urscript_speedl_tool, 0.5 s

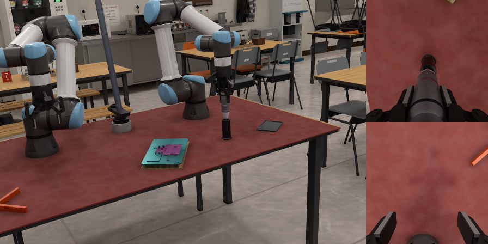R -547 441 1509, -1 100 0, -86 -1 -51, 81. L 159 472 1827, 1 100 -2, -51 2 86, 36. Camera 1427, -2 30 95, 100 6 0

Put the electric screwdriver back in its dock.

speedl(in_tool([0.000, 0.000, 0.000, 0.00, 0.00, 0.00]), a=5) # right
rq_move(14) # right
speedl(in_tool([-0.001, 0.003, 0.013, 0.00, 0.00, 0.00]), a=5) # left
rq_move(255) # left
